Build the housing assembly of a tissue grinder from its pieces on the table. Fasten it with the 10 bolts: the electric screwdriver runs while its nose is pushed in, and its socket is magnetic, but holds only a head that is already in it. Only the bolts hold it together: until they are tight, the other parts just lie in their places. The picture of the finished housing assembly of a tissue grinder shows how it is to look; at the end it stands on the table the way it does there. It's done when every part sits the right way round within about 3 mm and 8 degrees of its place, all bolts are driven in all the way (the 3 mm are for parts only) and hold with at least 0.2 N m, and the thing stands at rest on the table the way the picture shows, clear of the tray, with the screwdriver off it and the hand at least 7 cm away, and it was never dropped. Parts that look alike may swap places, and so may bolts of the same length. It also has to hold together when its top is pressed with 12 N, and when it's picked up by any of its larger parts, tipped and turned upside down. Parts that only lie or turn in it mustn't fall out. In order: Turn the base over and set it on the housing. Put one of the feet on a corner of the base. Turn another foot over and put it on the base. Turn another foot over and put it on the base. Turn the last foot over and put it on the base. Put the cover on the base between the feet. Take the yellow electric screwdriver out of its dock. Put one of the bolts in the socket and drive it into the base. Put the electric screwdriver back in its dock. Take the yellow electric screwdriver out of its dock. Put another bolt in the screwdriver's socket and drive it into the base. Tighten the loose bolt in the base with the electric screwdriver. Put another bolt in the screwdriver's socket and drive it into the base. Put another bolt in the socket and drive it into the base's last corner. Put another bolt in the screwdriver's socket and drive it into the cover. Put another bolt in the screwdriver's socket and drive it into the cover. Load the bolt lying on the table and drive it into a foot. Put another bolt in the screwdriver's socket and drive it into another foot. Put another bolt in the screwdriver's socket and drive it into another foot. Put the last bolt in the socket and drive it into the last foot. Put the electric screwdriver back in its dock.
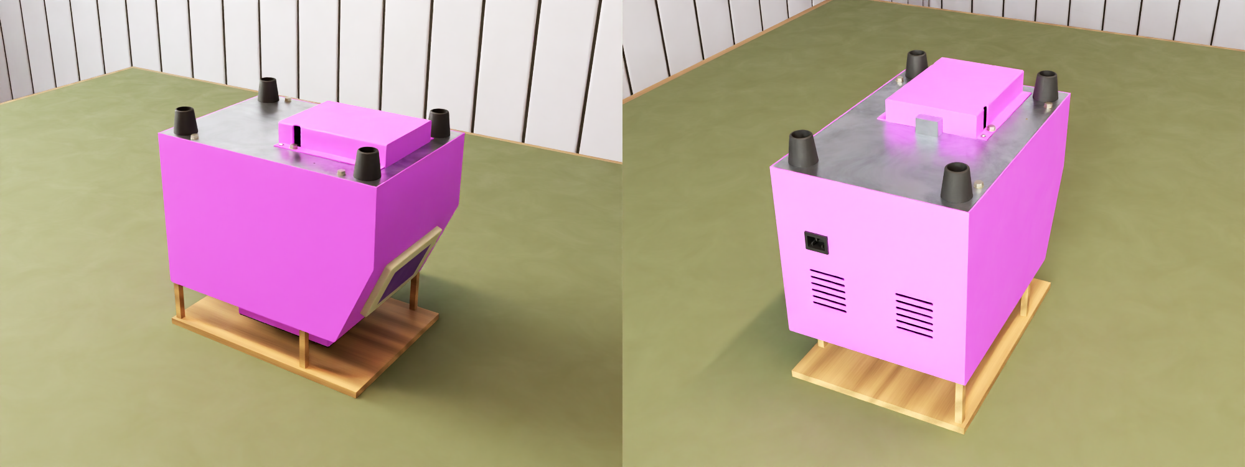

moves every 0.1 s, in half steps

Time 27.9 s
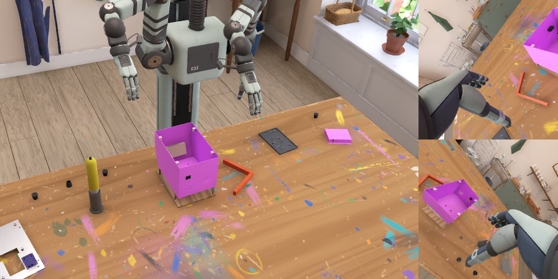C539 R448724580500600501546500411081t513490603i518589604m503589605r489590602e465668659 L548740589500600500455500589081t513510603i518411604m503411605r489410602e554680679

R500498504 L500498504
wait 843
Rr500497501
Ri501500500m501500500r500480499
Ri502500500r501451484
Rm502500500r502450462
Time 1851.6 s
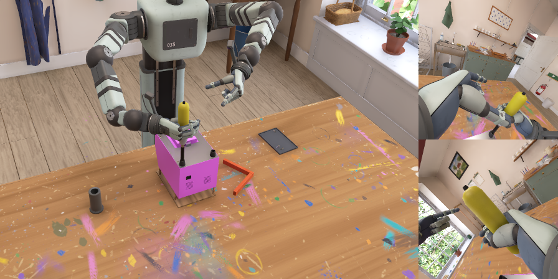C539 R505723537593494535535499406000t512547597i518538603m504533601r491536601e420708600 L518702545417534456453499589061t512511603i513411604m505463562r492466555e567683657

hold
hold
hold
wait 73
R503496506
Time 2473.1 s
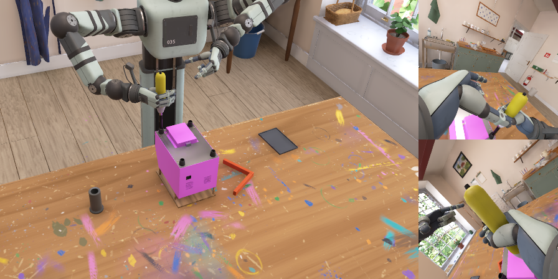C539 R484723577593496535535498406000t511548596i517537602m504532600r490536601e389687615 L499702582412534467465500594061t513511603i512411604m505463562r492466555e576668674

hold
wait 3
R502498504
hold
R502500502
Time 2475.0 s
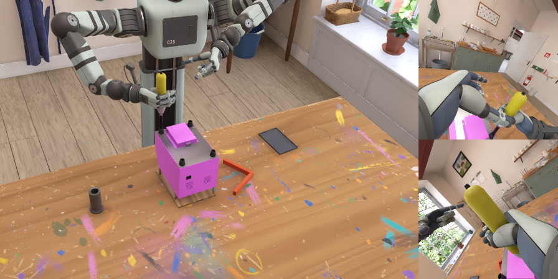C539 R485723577593497535535499406000t511548596i517537602m504532600r490536601e390687615 L499702582412534467465500594061t513511603i512411604m505463562r492466555e576668673

R499496508
hold
R501498506
hold
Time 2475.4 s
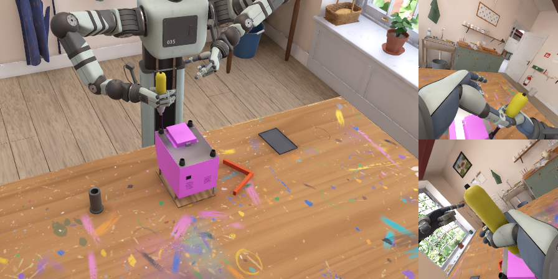C539 R484723578593496535535498406000t511548596i517537602m504532600r490536601e389687615 L499702582412534467465500594061t513511603i512411604m505463562r492466555e576668674

hold
R502498500
R502498498
R502498500
R502498500
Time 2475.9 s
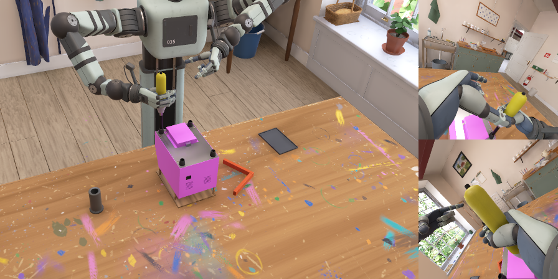C539 R485723577593496535535498407000t511548596i517537602m504532600r490536601e390687615 L499702582412534467465500594061t513511603i512411604m505463562r492466555e576668674

hold
R500498504
R499498506
R499498506
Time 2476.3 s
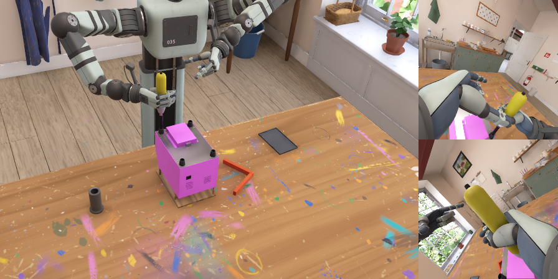C539 R485723577593496535535498406000t511548596i517537602m504532600r490536601e390687615 L499702582412534467465500594061t513511603i512411604m505463562r492466555e576668674

R499498508
R499498508
hold
R500496502
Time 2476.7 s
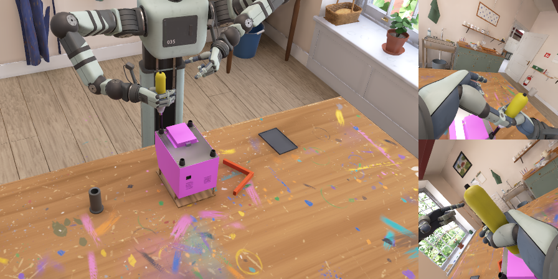C539 R484723578593496535535498406000t511548596i517537602m504532600r490536601e389687616 L499702582412534467465500594061t513511603i512411604m505463562r492466555e576668674

R502496500
R502498498
R502498500
R502498502
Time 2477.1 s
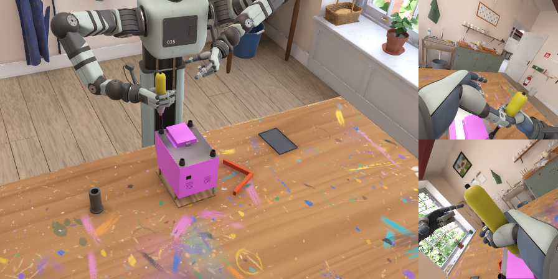C539 R484723577593496535535498406000t511548596i517537602m504532600r490536601e389687615 L499702582412534467465500594061t513511603i512411604m505463562r492466555e576668674

hold
R503496506
hold
hold
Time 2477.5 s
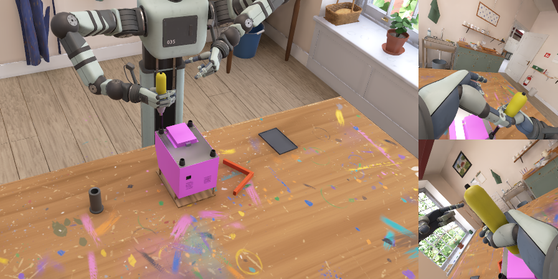C539 R485723577593496535535499406000t511548596i517537602m504532600r490536601e390687615 L499702582412534467465500594061t513511603i512411604m505463562r492466555e576668674

hold
hold
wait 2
R500498504
hold
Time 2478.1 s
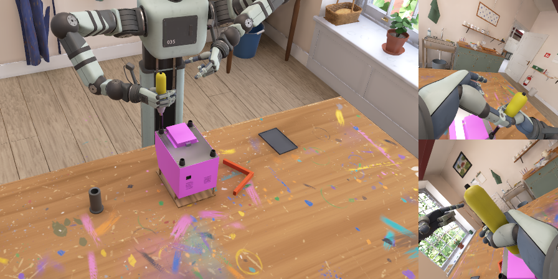C539 R485723577593496535535498406000t511548596i517537602m504532600r490536601e389687615 L499702582412534467465500594061t513511603i512411604m505463562r492466555e576668674

hold
hold
hold
hold
Rr501498499
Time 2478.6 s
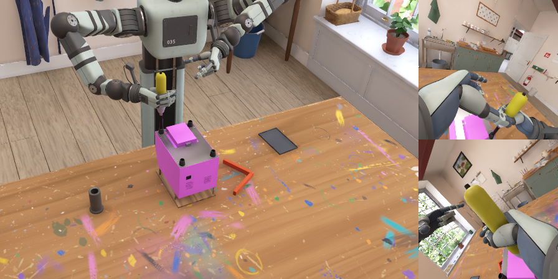C539 R485723577593496535535498406000t511548596i517537602m504532600r490536601e389687615 L499702582412534467465500594061t513511603i512411604m505463562r492466555e576668674

hold
hold
Rr500499499
hold
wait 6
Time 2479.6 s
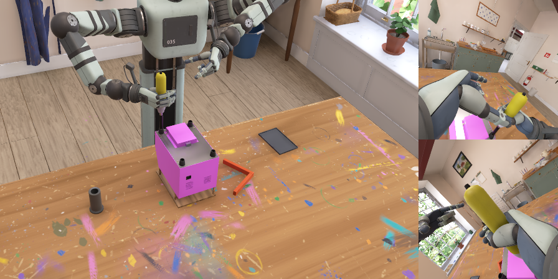C539 R485723577593496535535498406000t511548596i517537602m504532600r490536600e389687615 L499702582412534467465500594061t513511603i512411604m505463562r492466555e576668674

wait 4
Rr500500501
hold
Rr500499500
Rr501497498
hold
hold
Rr499500500
hold
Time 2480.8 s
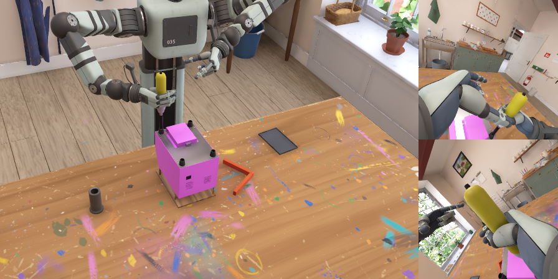C539 R485723577593496535535498406000t511548596i517537602m504532600r490536600e389687615 L499702582412534467465500594061t513511603i512411604m505463562r492466555e576668674

hold
Rr501498500
hold
hold
hold
